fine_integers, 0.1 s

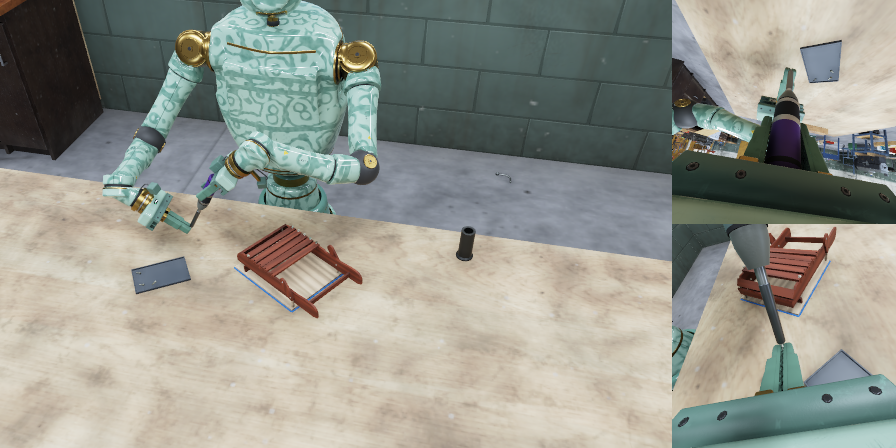R 481 -158 102, -7 80 -60, 100 8 0, 2. L 474 -88 236, 6 -74 -67, 100 8 1, 32. Base. Camera 1659 533 1214, -74 -17 -65, -22 98 0
48057,-15757,10217,-15835,-17215,-7905,174,47423,-8775,23559,16427,17770,-7304,3180,0,0,0

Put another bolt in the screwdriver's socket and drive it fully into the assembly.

48002,-15270,10865,-15775,-17197,-7933,0,47400,-8850,23502,16393,17746,-7340,48,0,-1,0
